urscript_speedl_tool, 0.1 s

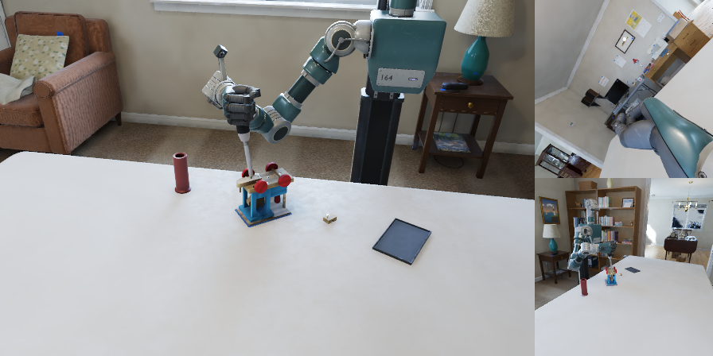R -2 337 892, 87 -8 -48, -49 -3 -87, 0, tips 35 65 101, 21 41 65, 6 39 66, -10 35 65, -22 30 63. Base. Camera 662, 1 51 86, 100 -1 0

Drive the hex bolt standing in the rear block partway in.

speedl(in_tool([-0.009, -0.001, 0.036, 0.01, -0.17, 0.00]), a=5)
rq_move(255)
set_thumb([0.000, 0.000, 0.000])
set_index([0.000, 0.000, 0.000])
set_middle([0.000, 0.000, 0.000])
set_ring([0.000, 0.000, 0.000])
set_little([0.000, 0.000, 0.000])
set_base([0.000, 0.000, 0.00])
